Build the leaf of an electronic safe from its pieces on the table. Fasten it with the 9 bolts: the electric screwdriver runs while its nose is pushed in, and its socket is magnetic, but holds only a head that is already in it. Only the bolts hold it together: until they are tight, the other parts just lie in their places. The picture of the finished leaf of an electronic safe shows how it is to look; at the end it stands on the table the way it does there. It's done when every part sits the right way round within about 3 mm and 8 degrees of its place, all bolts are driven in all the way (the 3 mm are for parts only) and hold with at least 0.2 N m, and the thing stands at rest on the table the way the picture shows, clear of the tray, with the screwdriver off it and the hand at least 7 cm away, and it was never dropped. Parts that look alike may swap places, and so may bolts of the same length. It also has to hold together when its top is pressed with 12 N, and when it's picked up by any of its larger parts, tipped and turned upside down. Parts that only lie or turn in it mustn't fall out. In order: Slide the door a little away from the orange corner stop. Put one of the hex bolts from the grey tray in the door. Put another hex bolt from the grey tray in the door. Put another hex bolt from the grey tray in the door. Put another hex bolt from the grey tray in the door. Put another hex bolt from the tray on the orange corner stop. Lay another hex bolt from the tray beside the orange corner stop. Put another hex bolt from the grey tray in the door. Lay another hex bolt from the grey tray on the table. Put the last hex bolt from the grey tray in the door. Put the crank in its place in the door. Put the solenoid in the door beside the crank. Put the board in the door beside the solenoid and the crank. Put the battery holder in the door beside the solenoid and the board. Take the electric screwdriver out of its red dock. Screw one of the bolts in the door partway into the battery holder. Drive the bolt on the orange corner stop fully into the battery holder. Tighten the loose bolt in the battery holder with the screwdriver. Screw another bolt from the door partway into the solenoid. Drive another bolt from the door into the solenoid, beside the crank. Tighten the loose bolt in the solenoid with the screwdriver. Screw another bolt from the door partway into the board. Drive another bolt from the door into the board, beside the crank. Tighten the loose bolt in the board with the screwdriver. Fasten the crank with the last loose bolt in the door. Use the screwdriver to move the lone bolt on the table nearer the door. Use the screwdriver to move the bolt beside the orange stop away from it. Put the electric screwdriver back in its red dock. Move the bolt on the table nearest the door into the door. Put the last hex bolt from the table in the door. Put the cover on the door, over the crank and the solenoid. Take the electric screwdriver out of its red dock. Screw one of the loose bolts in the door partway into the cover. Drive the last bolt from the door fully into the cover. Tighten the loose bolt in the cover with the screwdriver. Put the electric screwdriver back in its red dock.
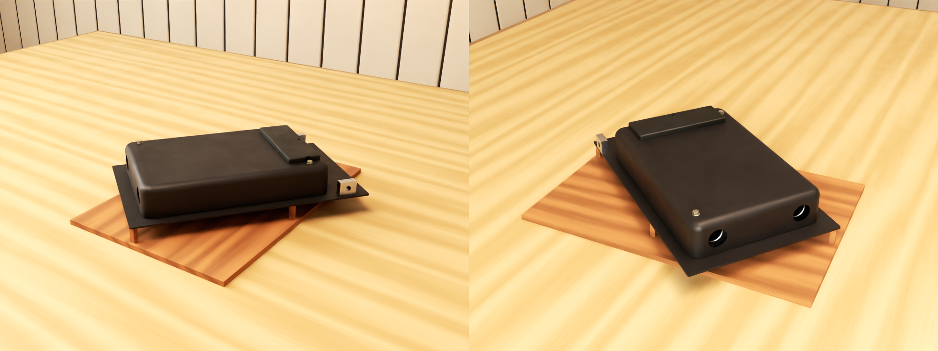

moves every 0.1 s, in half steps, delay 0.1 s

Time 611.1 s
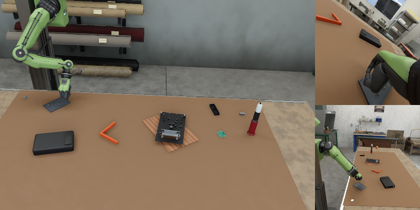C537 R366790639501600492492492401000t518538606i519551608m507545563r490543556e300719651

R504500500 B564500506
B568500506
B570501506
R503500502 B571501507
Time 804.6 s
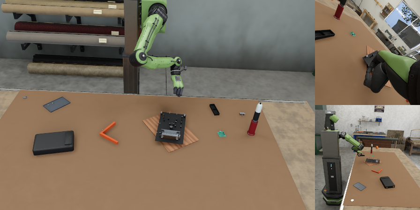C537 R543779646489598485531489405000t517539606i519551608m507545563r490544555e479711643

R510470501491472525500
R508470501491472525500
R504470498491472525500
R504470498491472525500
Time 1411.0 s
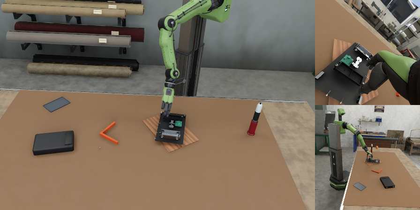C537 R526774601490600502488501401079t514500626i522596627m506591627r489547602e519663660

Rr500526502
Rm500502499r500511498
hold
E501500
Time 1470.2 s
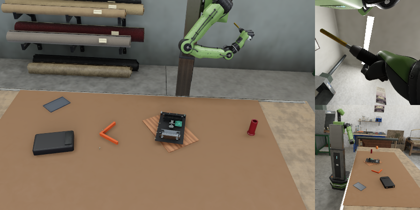C537 R666693715590496543500400491000t535563603i520537569m505537568r490534562e553709689

R494504500500506500500 B500500551
R493506498500508500500 B500500539
R492508499500510500500 B500500527
R490510497500512500500r500510492 B500500513
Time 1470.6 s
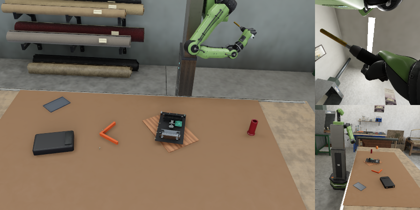C537 R670694726586495551499400491000t535563603i520537569m505537568r490534562e563709686

R488508497500512500500
R489506498500510500500i501507489
R492502499500506500500
R496502501
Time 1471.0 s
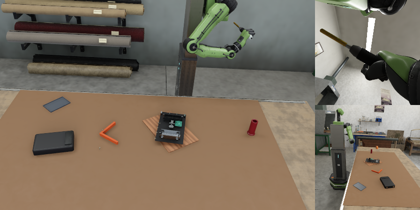C537 R669696725589494546498400491000t535563603i520537569m505537568r491534562e561708689

R498500501501502502500
hold
hold
hold
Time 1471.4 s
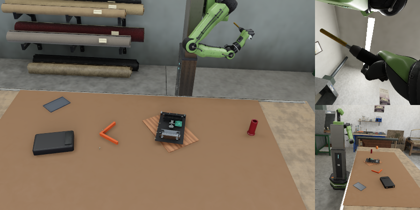C537 R668696725589494544498400490000t535563603i520537569m505537568r491534562e560708691

R501500502
hold
R500498500r499509491
R498498501 E493501
E471507
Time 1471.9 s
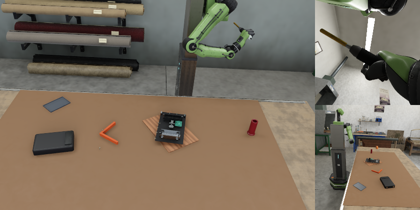C537 R668695725589494545498400490000t535563603i520537568m505537568r491534561e560707691

E438515
E404524
Rr499510492 E380531
E372533
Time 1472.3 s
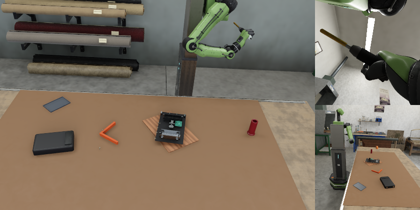C537 R668696725589494545498400490000t535563603i520537568m505537567r491534561e560707691

E381531
E408523
hold
Rm501508489
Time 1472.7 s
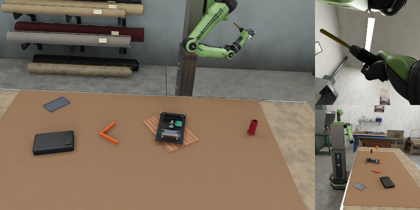C537 R668696725589494545498400490000t535563603i520537568m505537567r490534561e560707691

hold
Rr499510493
Ri502508490
hold
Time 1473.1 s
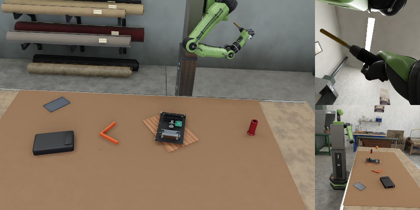C537 R668696725589494545498400490000t535563603i520537568m506537567r490534562e560707691

hold
Rr500510492
B498500500
B491500500
Rm500508489 B480500500
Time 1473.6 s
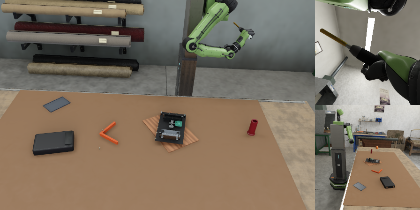C537 R668696725589494545498400490000t535563603i520537569m506537567r491534562e559707691

B468500500
Ri501508489 B458500500
B449500500
B441500500
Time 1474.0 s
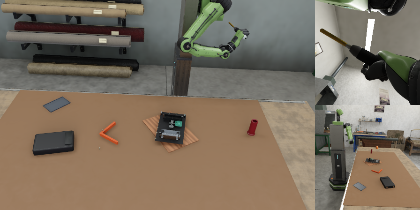C537 R657696725589494545498400490000t535563603i520537569m506537567r491534562e548707690

B435500501
Rr499509492 B431500501
B429500501
B430500500
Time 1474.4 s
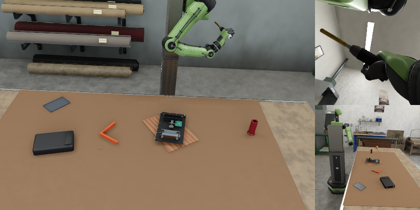C537 R631696724589494545498400490000t535563603i520537569m506537567r491534562e522707690

B432500500
Rm500508490 B436500500
B442500500
B450500500
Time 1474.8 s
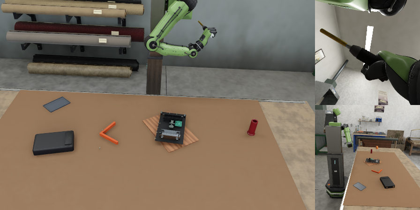C537 R602695723589494545498400490000t535563603i520537569m505537567r491534562e494707689

B459500500
B469500500
B480500500
B491500500
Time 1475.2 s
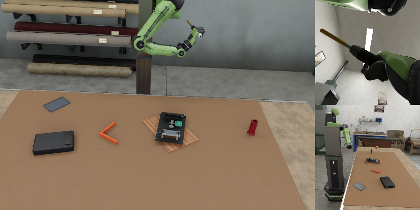C537 R584695723589494545498400490000t535563603i520537569m505537568r491534562e476707689

hold
Ri501508489
hold
hold
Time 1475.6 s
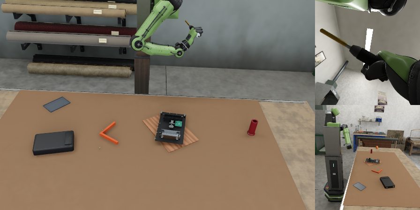C537 R583696723589494545498400490000t535563603i520537569m505537568r491534562e474707688

Rr499510492
hold
hold
hold
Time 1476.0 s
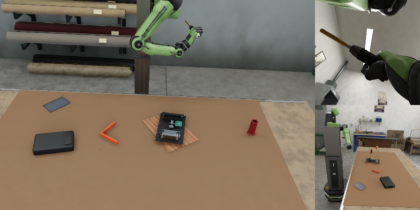C537 R582695723589494545498400490000t535563603i520537569m505537568r490534562e474707688

hold
hold
hold
hold
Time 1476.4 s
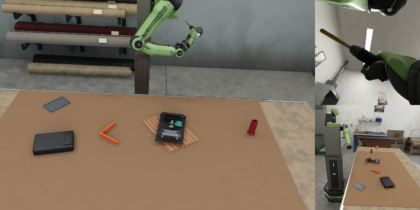C537 R582696723589494545498400490000t535563603i520537569m505537568r490534562e474707688

hold
hold
Rm501508489
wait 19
Rm500508490
hold
hold
hold
hold
hold
hold
hold
hold
Rm500508489
hold
hold
R504508499493504505500
R511524498480510511500
R515540496469514515500
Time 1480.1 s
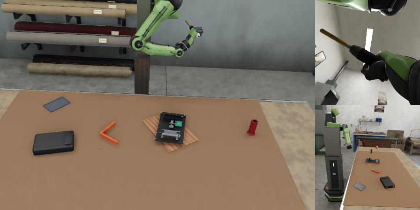C537 R582696723590495544499400492000t535563603i520537569m505537568r490534562e474707688

R513546494467514517500
R512546492465514514500
R510546491465512514500
R510546491463510514500
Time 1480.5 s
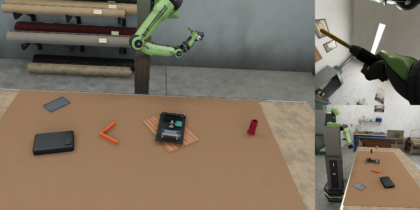C537 R586707720593515532510402518000t535563603i520537569m505537568r490534562e473703682

R508544491463510514500
R506544491463508514500m501508489
R502544490463508514500
R500544488462506512500
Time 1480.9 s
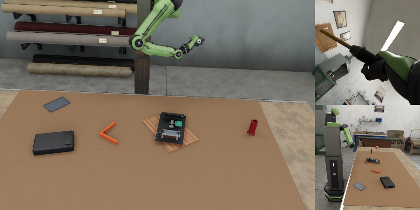C537 R587716718593529522519410539000t535563603i520537569m505537568r490534562e474701677

R498542486462504512500
R499544484462504512500
R497544481462504512500
R495544481462502512500
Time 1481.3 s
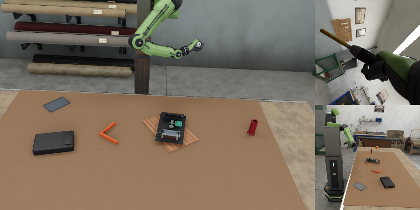C537 R587726714591540508527425561000t535563603i520537569m506537568r490534562e474698672

R493542481462500510500
R491540478462498510500
R491538478462498510500
R490538478462496510500
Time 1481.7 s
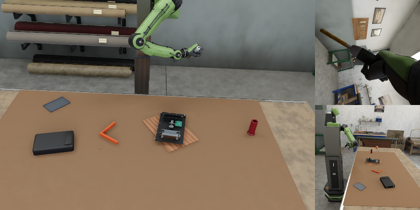C537 R586735709589546496531447579000t535563603i520537569m506537568r490534562e475695667

R488536478464496510500
R488536476462494510500
R488534474462494510500
R488534474462492510500
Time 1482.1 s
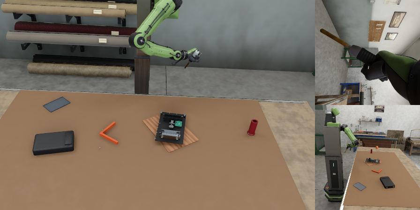C537 R583744703586549484530476592000t535563603i520537569m506537568r490534562e477691661

R486532473464492510500
R484528473464492510500i502507489
R484526473462490508500m500508489
R483526471462488508500
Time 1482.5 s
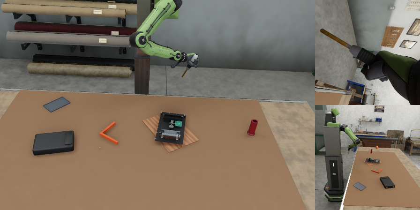C537 R580751697584548476525503597000t535563603i520537569m506537568r491534562e478688657

R483526471464488510500
R483522471464488510500
R486518473468488509500
R490510484481492507500r500510493
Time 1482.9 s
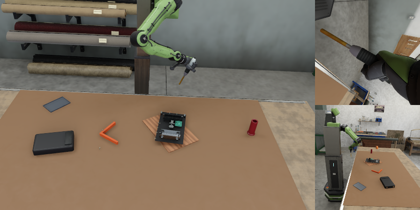C537 R577756691584546472517527595000t535563603i520537569m506537568r491534562e479685654

hold
Ri501507489
hold
hold
Rr499510492
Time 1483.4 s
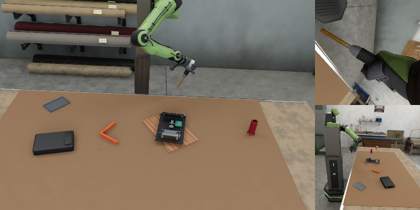C537 R576757689584546471513535593000t535563603i520537569m506537568r491534562e480684653

R497502495493498503500
R492508487481492505500
R488512478472486508500
R484514473468484511500
R483514471468484511500i500508489
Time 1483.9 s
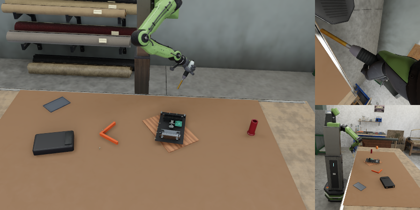C537 R575759686585544470507546588000t535563603i520537569m506537568r491534562e481682651

R483512471468484511500
R482510473468484511500
R482510473468482511500r499510492
R482510473470482511500
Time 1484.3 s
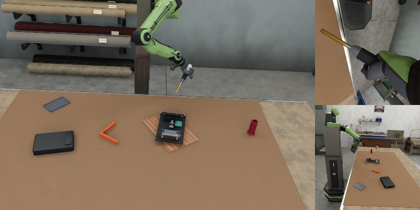C537 R571761679585543470494565575000t535563603i519537569m505537568r491534562e483679648

R485508471470482511500i501507489
R485506471469480513500
R485506469469480513500
R485508469470480511500i502507489
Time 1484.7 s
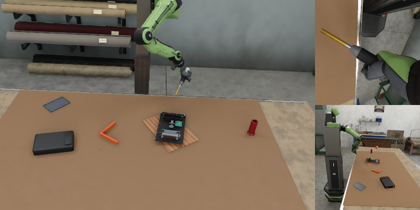C537 R568763673586542473479579558000t535563603i520537569m505537568r491534562e486676645

R485510467470480509500r498510492
R486516465470480509500
R486524461470480507500
R488542462473482502500
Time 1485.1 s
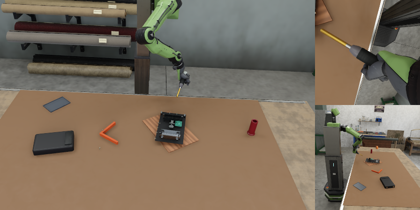C537 R566766667587543477467587536000t535563603i520537569m505537568r490534562e487675643

R491564468479486494500
R493572483488492490500
R492568501494496489500r500510492
R492556511498498489500
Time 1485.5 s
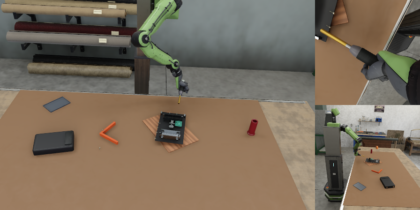C537 R564778660591537480467592519000t535563603i520537569m505537568r490534562e480686654

R495542515499498492500
R496524512i501507489
R495510505500500500500
R496500501
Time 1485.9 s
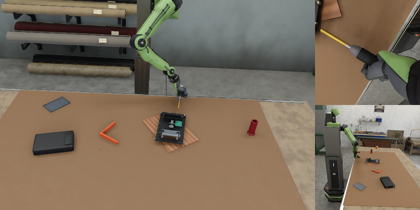C537 R564787662593530481473595518000t535563603i520537569m505537568r491534561e477696665

Rr499510493
R498496502
hold
hold
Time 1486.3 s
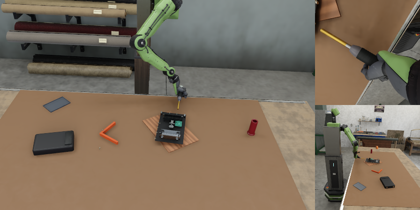C537 R564787663593530481473595518000t535563603i520537569m505537568r491534562e477696666

R498500500
R498502500
hold
hold
hold
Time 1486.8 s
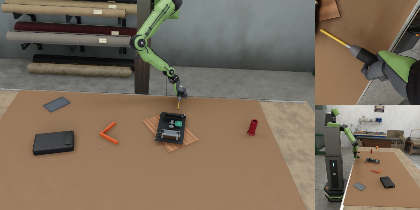C537 R564788663593530481473595518000t535563603i520537569m505537568r490534562e477697666

hold
hold
hold
hold
hold
Rr499509492
Ri500507489
hold
hold
hold
Ri501507489
Rm500508490
hold
hold
hold
hold
Ri502507489
hold
Rr500510493
hold
hold
hold
hold
Rm500508489
Ri501507489
hold
hold
hold
Rr499509492
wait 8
Rm501508489
Rr499510493
hold
hold
hold
Rm500508489
hold
hold
hold
hold
hold
hold
hold
Ri500507489
hold
Rr499509492
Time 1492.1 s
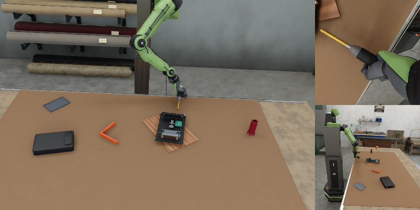C537 R564788663593530481473595518000t535563603i519537569m505537568r490534562e477697666

Ri501507489
hold
hold
hold
hold
hold
hold
hold
Ri502507489
hold
hold
hold
Rr499510493
hold
Ri501507489
hold
hold
Rm500508489
hold
hold
hold
hold
hold
hold
hold
Rr500510492
hold
hold
hold
hold
hold
hold
hold
Rr499510492
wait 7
R498500500
R495502495500498500500r499510493
R494504489
R494502487
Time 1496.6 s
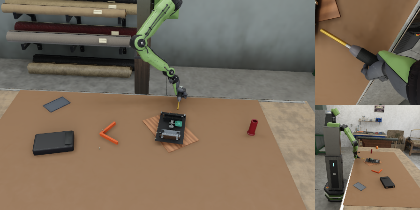C537 R563788662594530481473595518000t535563603i520537569m505537568r491534562e477697666

R496502487500500500500
R496502489
R495500491500500500500
R497500493
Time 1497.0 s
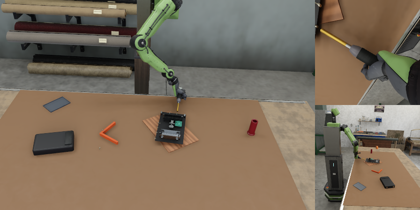C537 R562789659594529482474595518000t535563603i520537569m505537568r491534562e478696664

R497500495500500500500
R498500498
hold
hold
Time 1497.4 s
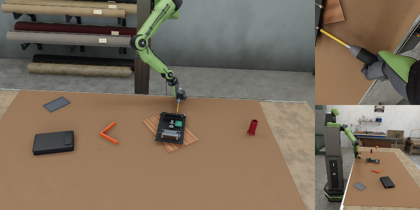C537 R562790658594528482475595518000t535563603i520537569m505537568r491534562e478696664

Ri500507489
hold
hold
Rr499509492
Ri501507489
hold
hold
hold
R498498500
Ri502507489
hold
hold
hold
Rm501508489
hold
Rr499510493
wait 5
Ri501507489
hold
hold
Rm500508490
hold
hold
hold
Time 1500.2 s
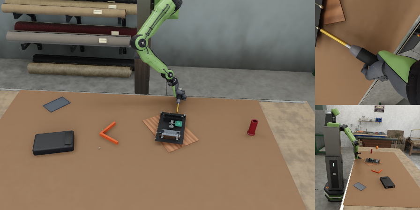C537 R562790658594528482475595518000t535563603i520537569m505537568r491534562e478696664

hold
hold
Rm500508489
hold
Rr500510492
hold
hold
hold
hold
hold
hold
hold
hold
Rr499510492
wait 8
Ri500507488
hold
hold
Ri501507489r499510493
hold
hold
hold
hold
hold
R496496497
R497496493i502507489
R497496491
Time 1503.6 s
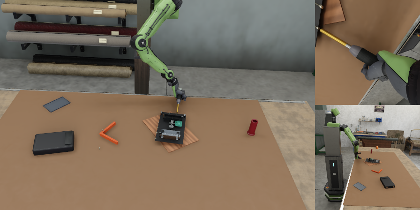C537 R562789658594529482475595518000t535563603i520537568m505537568r491534562e478695663

R499498494
hold
hold
hold
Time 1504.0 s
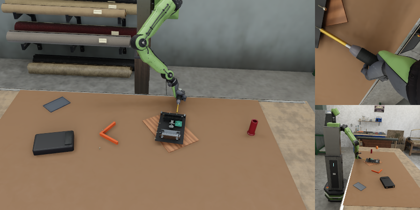C537 R562789657594529482475595518000t535563603i520537568m505537567r490534561e478695663

hold
hold
hold
hold
hold
Ri501507489
Rr499509492
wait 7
Rr499510493
hold
R498500500
R498502500
hold
hold
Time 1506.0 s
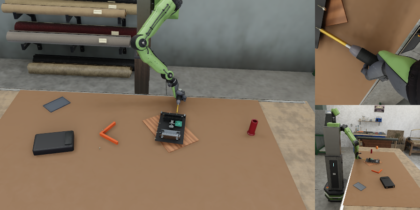C537 R562790656594528482475595518000t535563603i520537568m505537567r490534562e479695663

R500498500
R500498498
Ri501508490
R498498498
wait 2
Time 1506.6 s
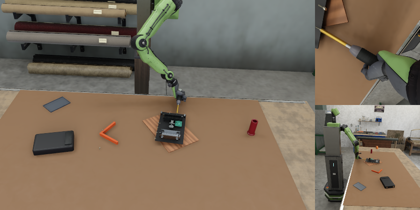C537 R562790656594528482475595518000t535563603i520537569m505537568r490534562e479695663

hold
hold
Ri501507489
hold
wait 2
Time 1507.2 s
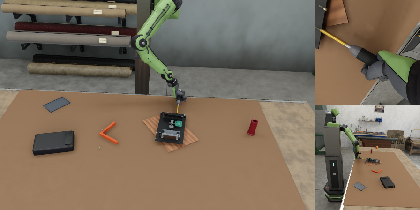C537 R562790656594528482475595518000t535563603i520537569m505537568r490534562e479695663

hold
hold
Rm501508489
hold
hold
hold
Rr500510492
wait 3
Rm500508489
hold
hold
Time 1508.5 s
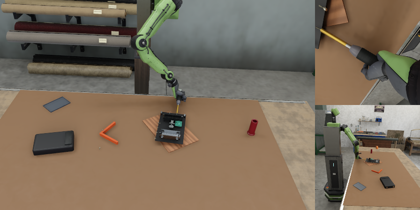C537 R562790656594528482475595518000t535563603i520537569m506537568r491534562e479695663

R498498500
hold
Rr499510492
hold
